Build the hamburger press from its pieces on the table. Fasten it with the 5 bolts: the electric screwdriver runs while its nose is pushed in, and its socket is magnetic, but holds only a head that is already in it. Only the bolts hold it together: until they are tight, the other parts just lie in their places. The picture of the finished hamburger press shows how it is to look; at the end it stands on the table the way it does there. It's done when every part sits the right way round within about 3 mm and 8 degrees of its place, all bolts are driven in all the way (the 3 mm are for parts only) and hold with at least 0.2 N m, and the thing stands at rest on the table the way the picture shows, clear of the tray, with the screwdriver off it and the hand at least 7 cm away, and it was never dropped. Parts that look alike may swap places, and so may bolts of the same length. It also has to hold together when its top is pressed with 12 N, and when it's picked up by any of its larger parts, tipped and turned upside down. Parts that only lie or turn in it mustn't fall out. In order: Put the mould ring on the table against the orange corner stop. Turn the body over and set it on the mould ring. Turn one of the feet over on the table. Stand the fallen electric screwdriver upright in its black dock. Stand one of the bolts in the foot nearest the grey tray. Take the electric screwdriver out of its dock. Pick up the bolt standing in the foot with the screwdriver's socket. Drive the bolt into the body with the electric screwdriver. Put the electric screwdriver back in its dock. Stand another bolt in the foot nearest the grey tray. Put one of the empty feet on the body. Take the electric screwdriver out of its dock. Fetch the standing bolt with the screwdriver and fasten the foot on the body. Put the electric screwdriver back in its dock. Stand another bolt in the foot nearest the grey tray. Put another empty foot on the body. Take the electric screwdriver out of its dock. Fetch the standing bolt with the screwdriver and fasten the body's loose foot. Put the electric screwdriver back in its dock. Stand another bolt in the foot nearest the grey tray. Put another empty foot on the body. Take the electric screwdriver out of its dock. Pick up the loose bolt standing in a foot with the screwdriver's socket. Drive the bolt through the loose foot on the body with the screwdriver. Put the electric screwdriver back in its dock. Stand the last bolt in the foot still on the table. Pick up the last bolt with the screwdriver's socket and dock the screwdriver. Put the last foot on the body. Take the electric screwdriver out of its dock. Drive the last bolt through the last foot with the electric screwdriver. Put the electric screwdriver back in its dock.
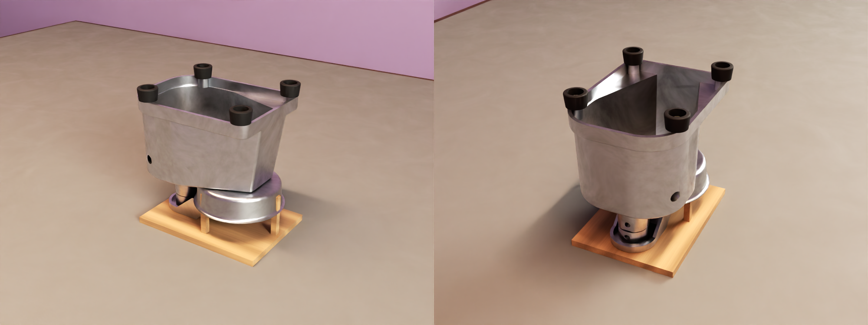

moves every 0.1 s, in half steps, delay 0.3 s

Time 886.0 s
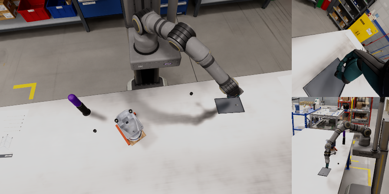C562 R611704352500600499596500527000t515534590i516545591m505537555e531613372

R372498528501476502500
R371502527501476502500
R373508526501478502500
R382516525503480501500
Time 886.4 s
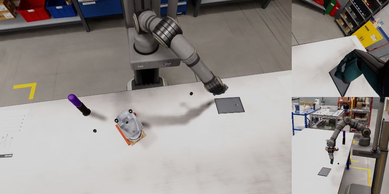C562 R591702357500600498592501539000t515534590i516545591m505537555e516604369

R396526522502484499500e440496494
R423534517
R448540510500494500500
R472532506
